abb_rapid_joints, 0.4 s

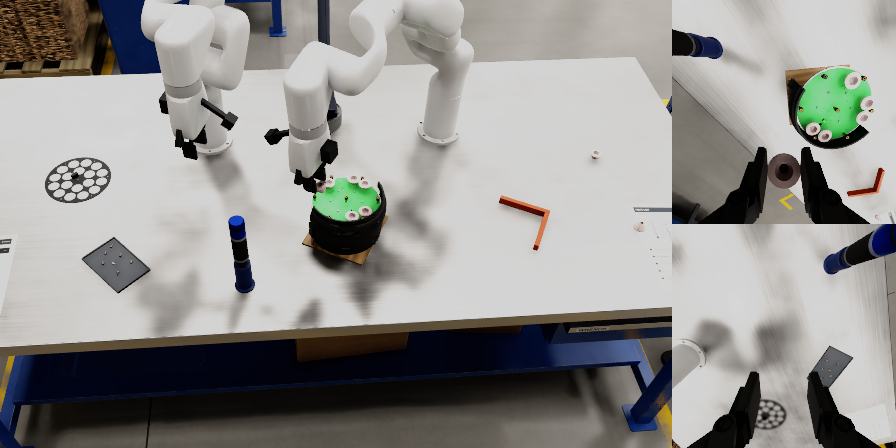R joints -29 -29 24 128 12 79 -80, 409 -317 309, 1 1 -100, 94 -34 0, 44. L joints 48 31 -10 64 4 90 -85, 513 -60 288, -5 7 -100, -83 55 8, 31. Camera 1558 -116 1337, -65 7 -75, 8 100 2
T_ROB_R: MoveAbsJ [-28.9,-28.7,24.4,128.0,11.9,78.5,-79.5], vmax, fine, tool0;
T_ROB_R: g_MoveTo 43.9;
T_ROB_L: MoveAbsJ [47.5,31.5,-10.0,63.6,3.8,90.4,-85.3], vmax, fine, tool0;
T_ROB_L: g_MoveTo 30.6;

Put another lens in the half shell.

T_ROB_L: MoveAbsJ [47.1,35.5,-5.4,60.4,-5.0,98.5,-112.9], vmax, fine, tool0;
T_ROB_L: g_MoveTo 15.4;
